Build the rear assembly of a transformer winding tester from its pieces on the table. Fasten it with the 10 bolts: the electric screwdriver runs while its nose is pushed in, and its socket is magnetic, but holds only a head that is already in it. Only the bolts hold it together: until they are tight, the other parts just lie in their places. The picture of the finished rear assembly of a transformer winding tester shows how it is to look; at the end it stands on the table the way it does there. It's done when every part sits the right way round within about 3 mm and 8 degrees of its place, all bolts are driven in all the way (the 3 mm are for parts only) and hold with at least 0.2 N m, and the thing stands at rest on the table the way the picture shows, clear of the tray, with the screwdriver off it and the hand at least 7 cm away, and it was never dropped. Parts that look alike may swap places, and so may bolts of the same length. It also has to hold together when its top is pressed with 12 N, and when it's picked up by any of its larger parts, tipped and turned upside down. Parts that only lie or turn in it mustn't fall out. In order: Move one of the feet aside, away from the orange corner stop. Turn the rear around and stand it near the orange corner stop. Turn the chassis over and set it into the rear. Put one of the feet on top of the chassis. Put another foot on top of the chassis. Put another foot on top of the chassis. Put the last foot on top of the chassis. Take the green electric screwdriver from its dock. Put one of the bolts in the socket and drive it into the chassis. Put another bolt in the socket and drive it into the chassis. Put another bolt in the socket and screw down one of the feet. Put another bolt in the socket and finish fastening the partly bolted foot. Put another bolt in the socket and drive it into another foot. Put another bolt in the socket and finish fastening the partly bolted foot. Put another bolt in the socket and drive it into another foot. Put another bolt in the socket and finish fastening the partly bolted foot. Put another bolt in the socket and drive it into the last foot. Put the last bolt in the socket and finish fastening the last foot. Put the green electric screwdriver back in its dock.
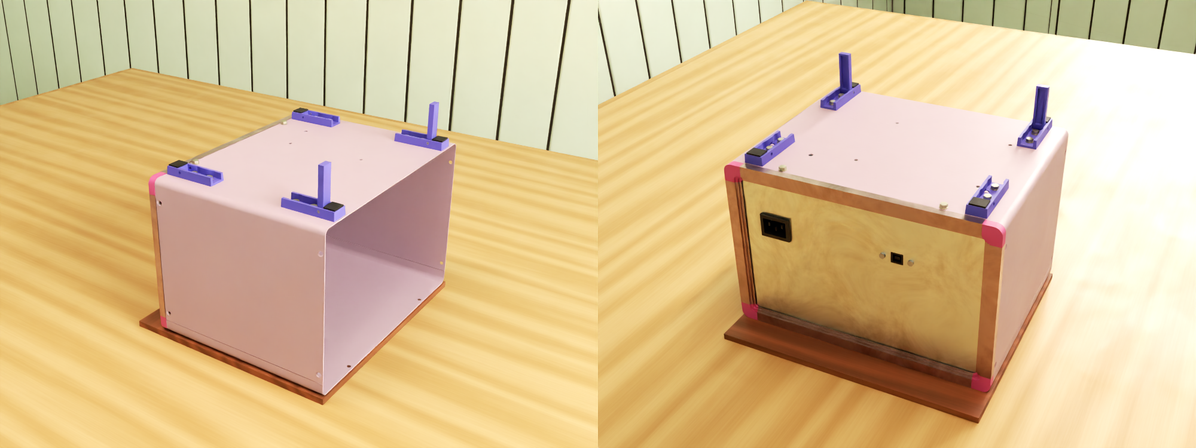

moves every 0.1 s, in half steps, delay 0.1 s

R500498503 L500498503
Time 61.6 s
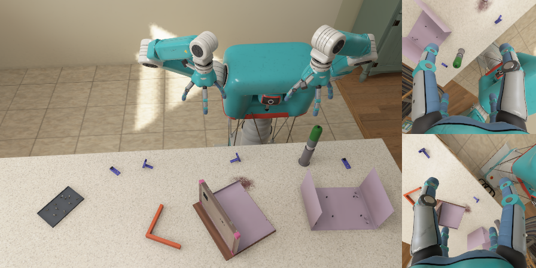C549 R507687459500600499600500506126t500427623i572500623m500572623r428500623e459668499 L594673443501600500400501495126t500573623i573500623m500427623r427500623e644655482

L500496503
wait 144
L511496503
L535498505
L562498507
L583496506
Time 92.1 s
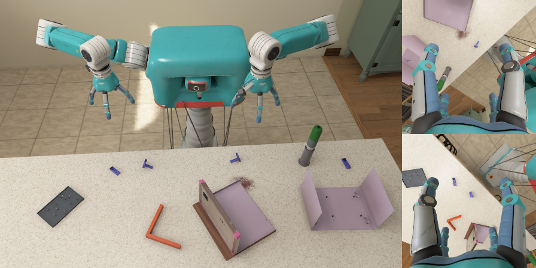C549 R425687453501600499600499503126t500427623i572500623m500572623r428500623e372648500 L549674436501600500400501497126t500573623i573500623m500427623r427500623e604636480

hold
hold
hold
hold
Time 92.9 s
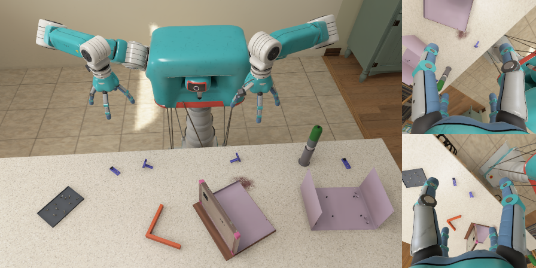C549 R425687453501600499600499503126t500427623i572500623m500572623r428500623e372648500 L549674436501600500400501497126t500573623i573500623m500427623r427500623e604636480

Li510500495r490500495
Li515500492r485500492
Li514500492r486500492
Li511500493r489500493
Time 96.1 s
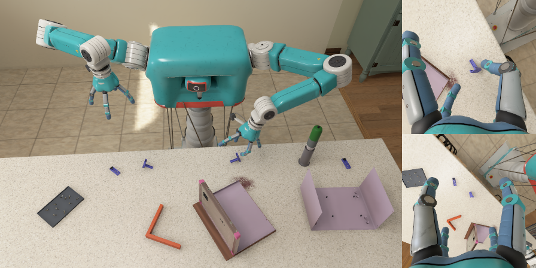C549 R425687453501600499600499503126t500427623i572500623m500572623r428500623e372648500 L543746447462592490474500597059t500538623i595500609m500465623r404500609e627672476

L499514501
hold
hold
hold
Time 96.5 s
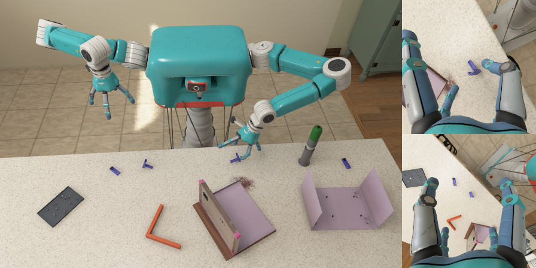C549 R425687453501600499600499503126t500427623i572500623m500572623r428500623e372648500 L543749447462592489475501597064t500538623i596500608m500461623r404500608e627675475

hold
hold
hold
hold
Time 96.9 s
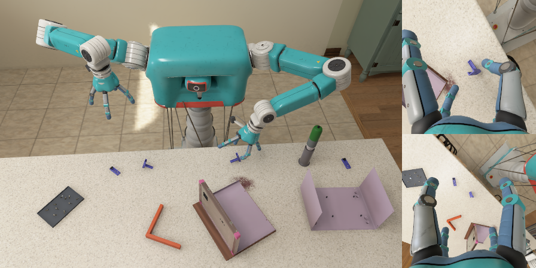C549 R425687453501600499600499503126t500427623i572500623m500572623r428500623e372648500 L543749447462592489474501597064t500538623i596500608m500461623r404500608e627675475

hold
hold
hold
hold
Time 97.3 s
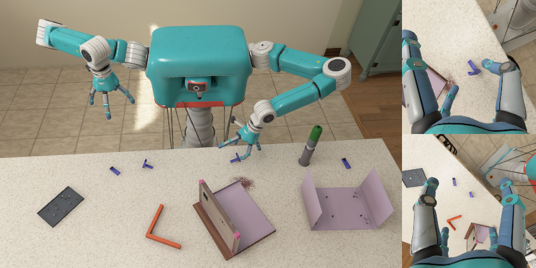C549 R425687453501600499600499503126t500427623i572500623m500572623r428500623e372648500 L543749447462592489474501597064t500538623i596500608m500461623r404500608e627674475

hold
hold
hold
hold
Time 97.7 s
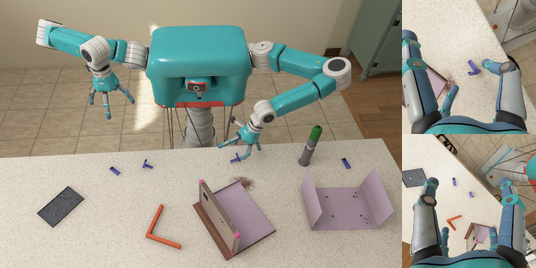C549 R425687453501600499600499503126t500427623i572500623m500572623r428500623e372648500 L543749447462592489474501597064t500538623i596500608m500461623r404500608e627674475

hold
hold
hold
hold
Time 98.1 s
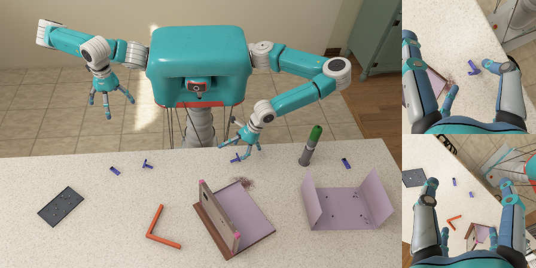C549 R425687453501600499600499503126t500427623i572500623m500572623r428500623e372648500 L543749447462592489474501597064t500538623i596500608m500461623r404500608e627674475

hold
hold
hold
hold
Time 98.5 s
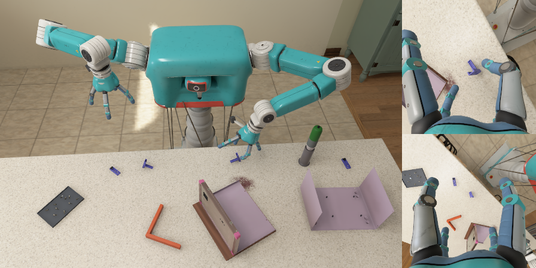C549 R425687453501600499600499503126t500427623i572500623m500572623r428500623e372648500 L543749447462592489474501597064t500538623i596500608m500461623r404500608e627674475

hold
hold
hold
hold
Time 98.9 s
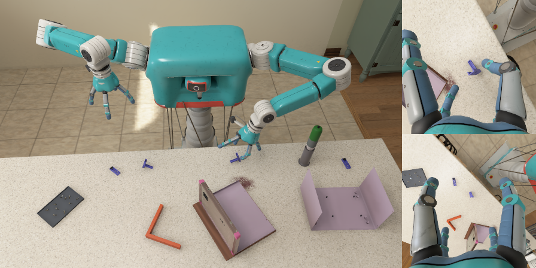C549 R425687453501600499600499503126t500427623i572500623m500572623r428500623e372648500 L543749447462592489474501597064t500538623i596500608m500461623r404500608e627674475

hold
hold
hold
hold
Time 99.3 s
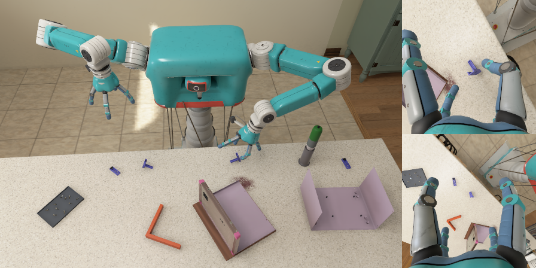C549 R425687453501600499600499503126t500427623i572500623m500572623r428500623e372648500 L543749447462592489474501597064t500538623i596500608m500461623r404500608e627674475

hold
hold
hold
Lt500498500m500502500
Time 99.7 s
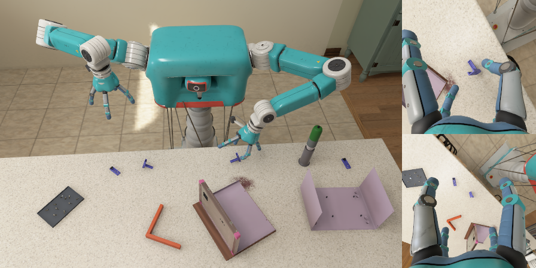C549 R425687453501600499600499503126t500427623i572500623m500572623r428500623e372648500 L543749447462592489474501597064t500538623i596500608m500461623r404500608e627674475

L499504501500502500500t500490500m500510500
L497514500t500488500m500512500
L496522499499504499500t500489500m500512500
L496524499t500496499i499500501m500506499r501500501
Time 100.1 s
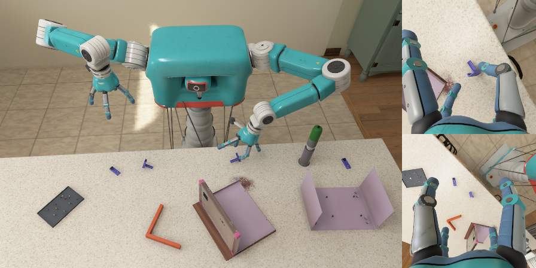C549 R425687453501600499600499503126t500427623i572500623m500572623r428500623e372648500 L543752446462592490476501597046t500529623i596500608m500470623r404500608e627676474

L497520500500502500500t500492497i496500504m500512496r504500504
L500514500t500488495i495500504m500517493r505500504
L501510501t500488496i495500504r505500504
L500508503t500504502i498500501m500494503r502500501e496498496
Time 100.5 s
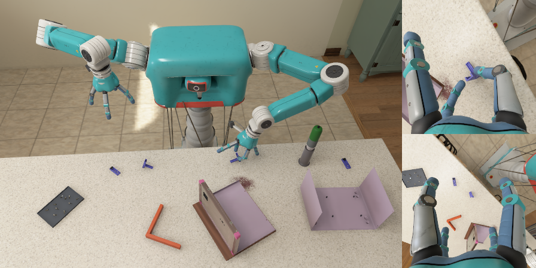C549 R425687453501600499600499503126t500427623i572500623m500572623r428500623e372648500 L542756446462592490477501597020t500518620i592500612m500484619r408500612e626679472

Li505500496r495500496
Lt500510504m500487505
Lt500504502m500494502
Lt500499500m500501500
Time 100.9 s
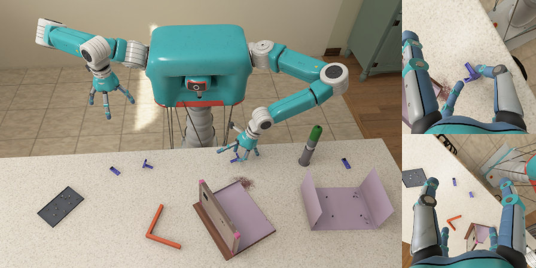C549 R425687454500600499600500503126t500427623i572500623m500572623r428500623e372647500 L542758446462592490477501597034t500524623i595500609m500477623r405500609e625678471

L500496500t500494500m500505500
hold
Lt500495500m500505500
Lt500494500m500505500
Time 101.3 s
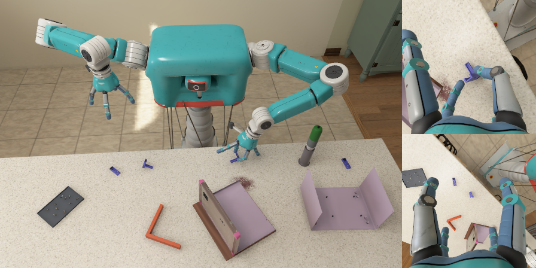C549 R425687453501600499600499503126t500427623i572500623m500572623r428500623e372647500 L542758446462592490477501597028t500520623i597500608m500479623r403500608e625678471

Lt500494500m500505500
Lt500495500m500505500
Lt500494500m500505500
Lt500495500m500505500
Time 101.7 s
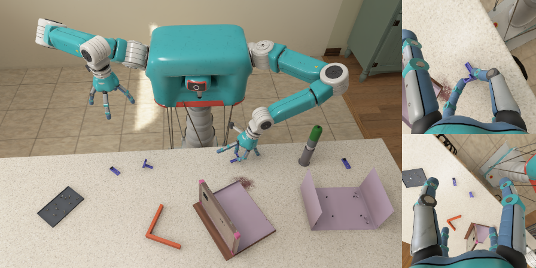C549 R425687453501600499600499503126t500427623i572500623m500572623r428500623e372647500 L542758446462592490477501597016t500514623i597500608m500484623r403500608e625678471

Lm500503500
Lt500496497i499500501m500507496r501500501
Lt500492495i497500503m500513493r503500503
Lt500489493i494500505m500518489r506500505
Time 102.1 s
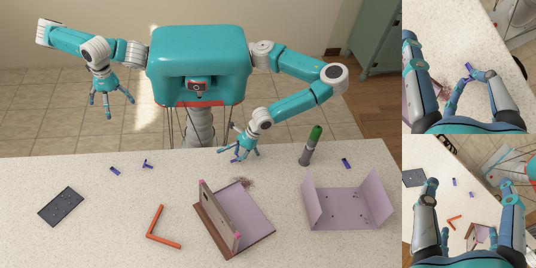C549 R425687453501600499600499503126t500427623i572500623m500572623r428500623e372647500 L542758446462592490477501597012t500512624i596500609m500486624r404500609e625678471

Li493500505m500516491r507500505
Lt500489494i494500505m500516491r506500505
Li495500504r505500504
Li494500504r506500504
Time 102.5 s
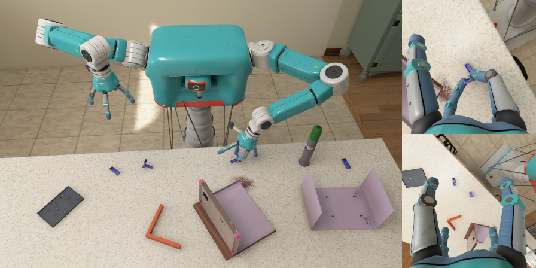C549 R425687453501600499600499503126t500427623i572500623m500572623r428500623e372647500 L542758446462592490477501597011t500511623i590500614m500487623r410500614e625678471

Li495500503r505500503
hold
Li496500502r504500502
Li495500503r505500503
Li494500503r506500503
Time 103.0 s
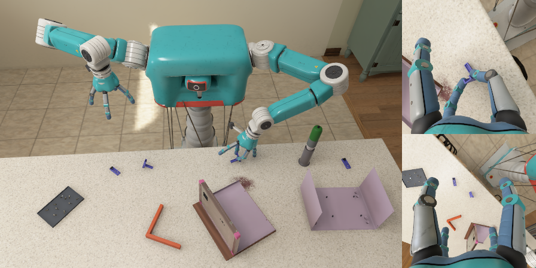C549 R425687453501600499600499503126t500427623i572500623m500572623r428500623e372647500 L542758446462592490477501597010t500511623i583500618m500487623r416500618e625678471

hold
hold
Li497500501r503500501
hold
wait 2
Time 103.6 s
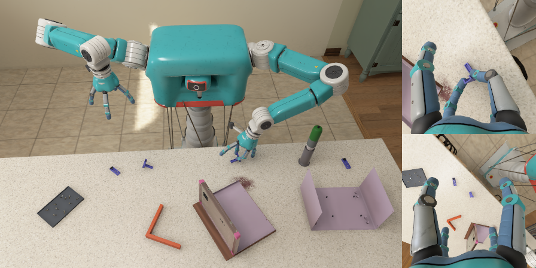C549 R425687453501600499600499503126t500427623i572500623m500572623r428500623e372647500 L542758446462592490477501597010t500511623i575500622m500487623r425500622e625678471

hold
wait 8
Lm500516492
hold
hold
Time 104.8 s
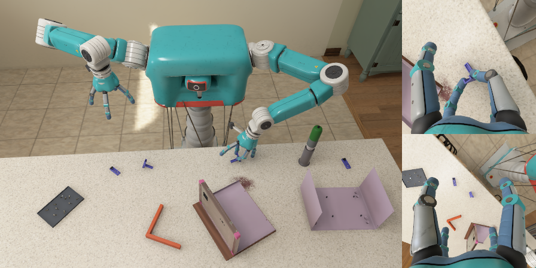C549 R425687453501600499600499503126t500427623i572500623m500572623r428500623e372647500 L542758446462592490477501597011t500511623i575500622m500487623r425500622e625678471

hold
hold
Lm500516491
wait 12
Le492484497
Le480462494
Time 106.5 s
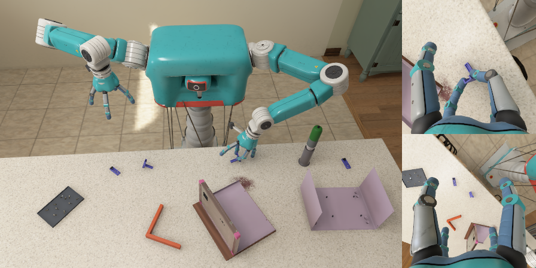C549 R425687453501600499600499503126t500427623i572500623m500572623r428500623e372647500 L542758446462592490477501597010t500511623i575500622m500487623r425500622e625678471

Le473448492
Le469446491
Le466446491
L500498503e462448492
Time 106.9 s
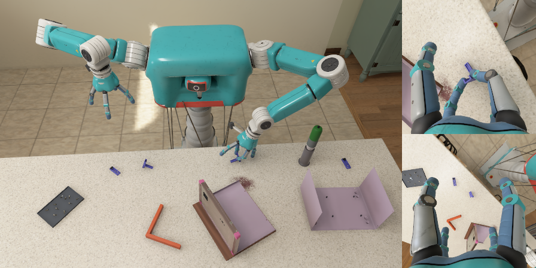C549 R425687453501600499600500503126t500427623i572500623m500572623r428500623e372648500 L542757446462592490477501597010t500511623i575500622m500487623r425500622e620669470

Le458450494
Le455450494
Le451450495
Le456460495
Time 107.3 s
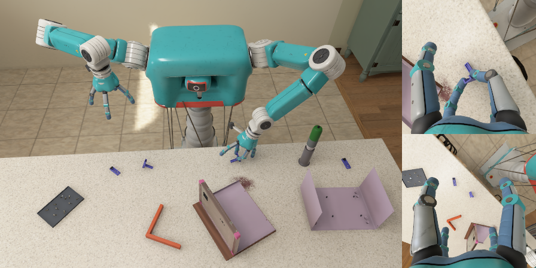C549 R425687453501600499600499503126t500427623i572500623m500572623r428500623e372648500 L542758446462592490477501597010t500511623i575500622m500487623r425500622e612658468

L500496500
hold
hold
hold
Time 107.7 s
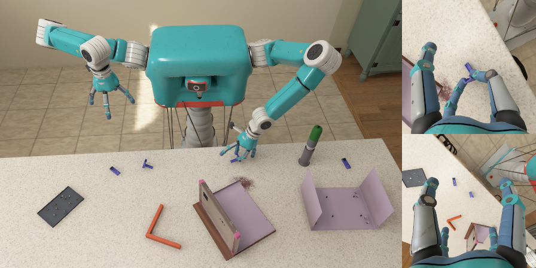C549 R426687453500600499600500503126t500427623i572500623m500572623r428500623e372648500 L542758446462592490477501597010t500511623i575500622m500487623r425500622e606652468

hold
hold
L501492501
L507474502e525498517
L517456500e552502533
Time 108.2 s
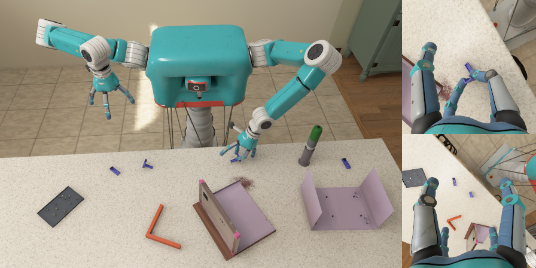C549 R425687453501600499600499503126t500427623i572500623m500572623r428500623e372648500 L543757446462592490477501597010t500511623i575500622m500487623r425500622e607652468

L540460498e576520544
L558478497
L562496495
L554506495e549530533
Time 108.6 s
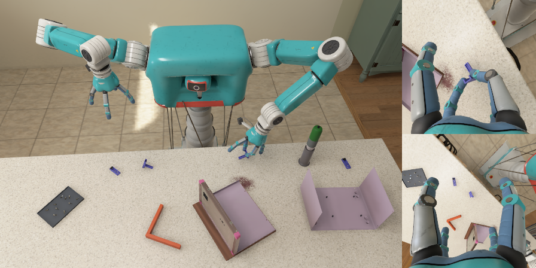C549 R426687453501600499600499503126t500427623i572500623m500572623r428500623e372648500 L552751445462592490477501597010t500511623i575500622m500487623r425500622e620655477

L541516496e539536523
L527522499
L513520502
L504516501
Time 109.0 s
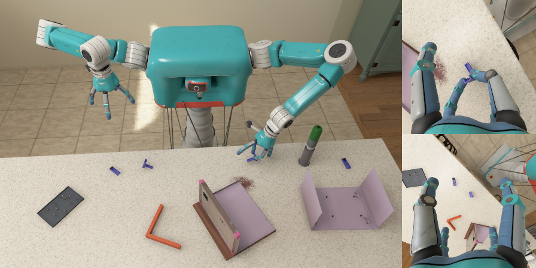C549 R426687453501600499600499503126t500427623i572500623m500572623r428500623e372648500 L560755445462592490477501597010t500511623i575500622m500487623r425500622e628662482

hold
hold
L499496501
hold
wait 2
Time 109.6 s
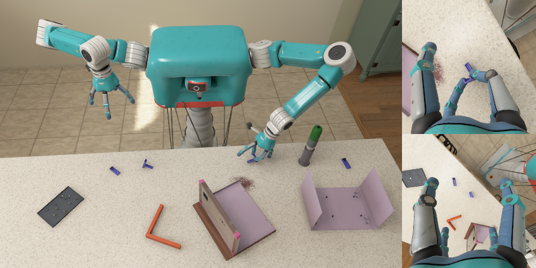C549 R425687453501600499600499503126t500427623i572500623m500572623r428500623e372648500 L560757445462592490477501597010t500511623i575500622m500487623r425500622e628663481

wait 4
Lt500494497m500508496
Lt500501500m500501500
Lt500502500m500499500
Lt500503500m500497500
hold
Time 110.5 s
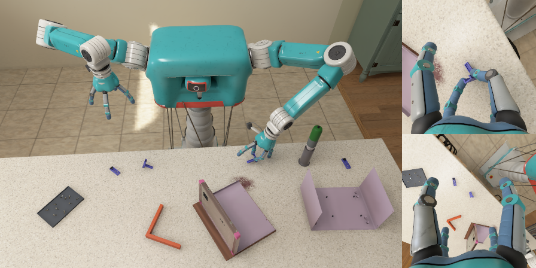C549 R425687453501600499600499503126t500427623i572500623m500572623r428500623e372648500 L560757445462592490477501597014t500513623i575500622m500486623r425500622e628663481

hold
Lt500502500i506500497r494500497
Li511500494r489500494
L501490501t500509500i512500494m500493500r488500494
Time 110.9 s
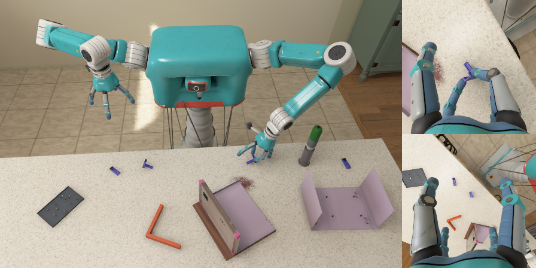C549 R425687453501600499600499503126t500427623i572500623m500572623r428500623e372648500 L560757445462592490477501597018t500515623i576500621m500484623r424500621e628663481

L500480503t500511500i511500493m500490500r489500493
L500470503i510500493r490500493
L500468503i508500493r492500493
L500472503i506500495r494500495
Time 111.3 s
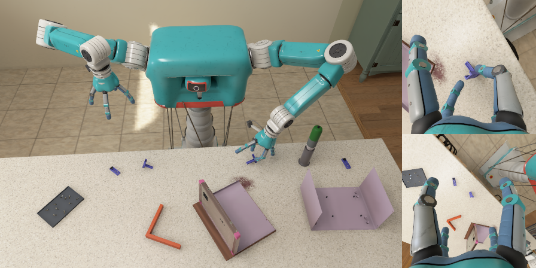C549 R425687453501600499600499503126t500427623i572500623m500572623r428500623e372648500 L560754445462592490477501597035t500525623i590500614m500476623r410500614e629662483

L500476500
L501482499
Li501500499r499500499
hold
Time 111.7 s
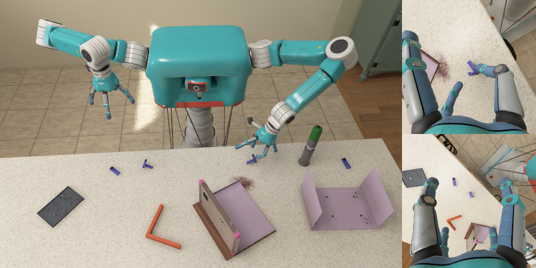C549 R425687453501600499600499503126t500427623i572500623m500572623r428500623e372648500 L560749445462592490477501597039t500526623i595500609m500474623r405500609e630660485

hold
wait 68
Lt500506502i498500502m500494502r502500502
Lt500520504i491500507m500480504r509500507
Lt500533503i482500512m500465503r518500512
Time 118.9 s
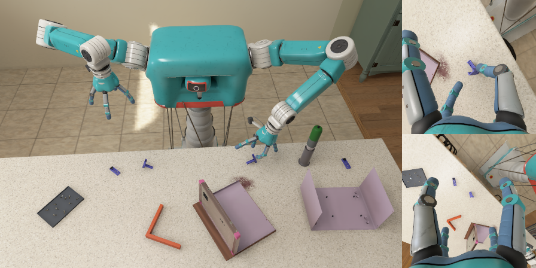C549 R425687453501600499600499503126t500427623i572500623m500572623r428500623e372648500 L560749445462592490477501597040t500527623i596500608m500474623r404500608e630660485

Lt500538498i479500512m500461498r521500512
Li484500509m500470496r516500509
Lt500515496
Lt500506498m500493498
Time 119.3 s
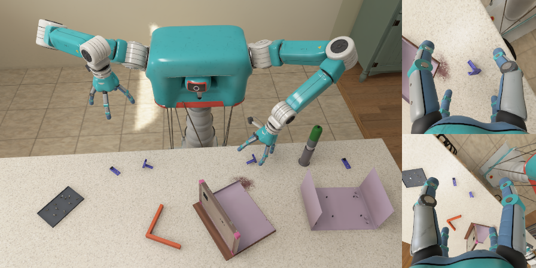C549 R425687453501600499600499503126t500427623i572500623m500572623r428500623e372648500 L560749445462592490477501597119t500567625i576500621m500434625r424500621e630660485

hold
hold
hold
hold
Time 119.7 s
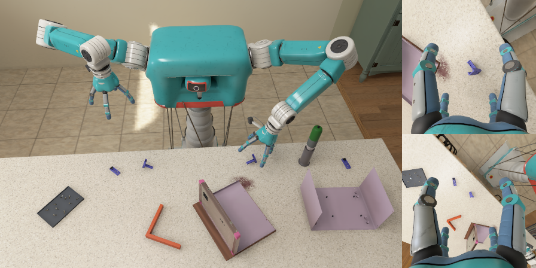C549 R425687453501600499600499503126t500427623i572500623m500572623r428500623e372648500 L560749445462592490477501597126t500573623i573500623m500427624r427500623e630660485

hold
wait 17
Le511520500
Le520536503
Le520538506
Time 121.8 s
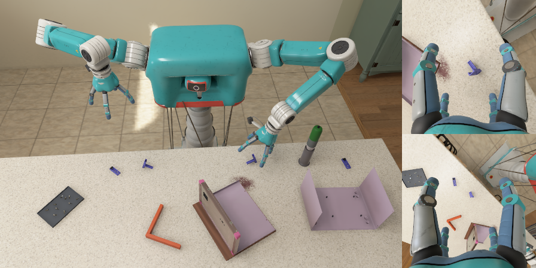C549 R425687453501600499600499503126t500427623i572500623m500572623r428500623e372648500 L560749445462592490477501597126t500573623i573500623m500427624r427500623e631662485

Le517538506
L499496501e517538506
Le515536504
Le513536504
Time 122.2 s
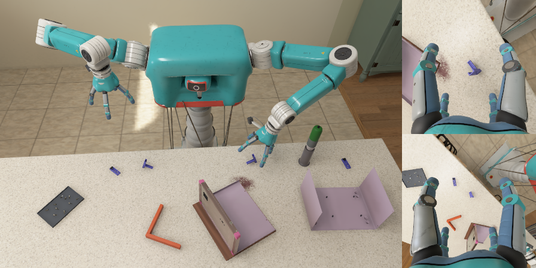C549 R425687453501600499600499503126t500427623i572500623m500572623r428500623e372648500 L560749445462592490477501597126t500573623i573500623m500427623r427500623e635670486

Le511536506
Lt500496500i497500500m500503500r503500500e510536504
L497492497503488497500t500487500i488500500m500512500r512500500
L496486493504472496500
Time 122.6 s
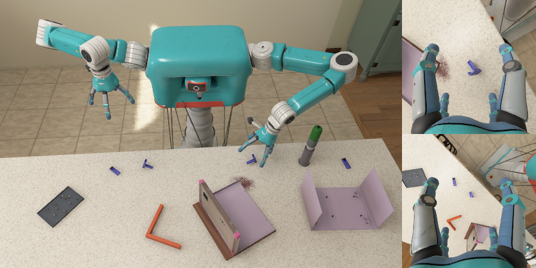C549 R425687453501600499600499503126t500427623i572500623m500572623r428500623e372648500 L560749445463592490476501597126t500570623i571500624m500429624r429500624e638678488

L490484487506458494500t500490500i489500499m500510499r511500499
L489482483509450494500t500494500i490500499m500509499r510500499
L488480481507446496500t500495500i489500500m500510500r511500500
L488476479506444494500t500495500i488500500m500511500r512500500
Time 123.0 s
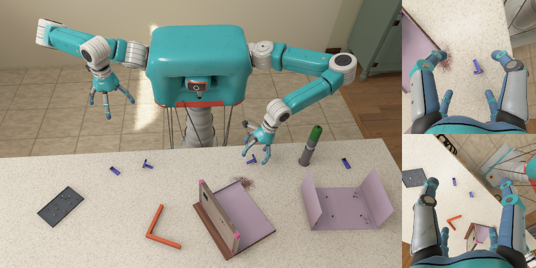C549 R425687453501600499600500503126t500427623i572500623m500572623r428500623e372648500 L558746442470594484447497585100t500557623i556500623m500443623r444500623e635677484

L486472477504444496500t500495500i487500500m500512500r513500500
L483470474503446497500t500493500i495500500m500510500r505500500
L479472473501446499500t500492500i495500500m500505500r505500500
L476472470500444500500t500491500i497500500m500504500r503500500
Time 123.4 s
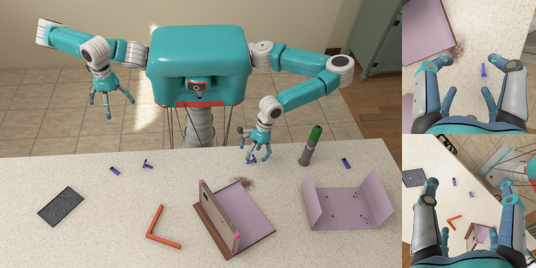C549 R425687453501600499600500503126t500427623i572500623m500572623r428500623e372648500 L555741436481595477417497556081t500550623i545500623m500456623r455500623e631674478

L475472466499444501500t500502500
L475470463497444500500t500498500i490500499m500510499r510500499e455482465
L472464460496446501500t500493499i484500497m500516497r516500497
L470460457494446503500t500487498i482500496m500518496r518500496
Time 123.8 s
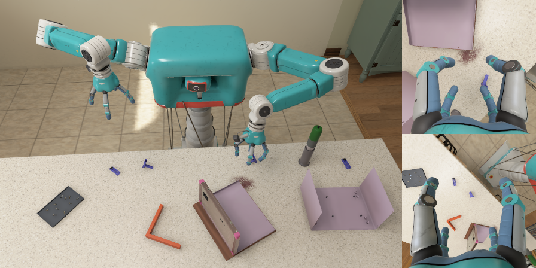C549 R425687453501600499600499503126t500427623i572500623m500572623r428500623e372648500 L550736428492595470402497518071t500546623i539500623m500462623r461500623e622672471

L468456450493446504500t500497500i506500501m500494501r494500501
L468456444491446506500m500488502
L467456440491446506500
L464456437489446505500
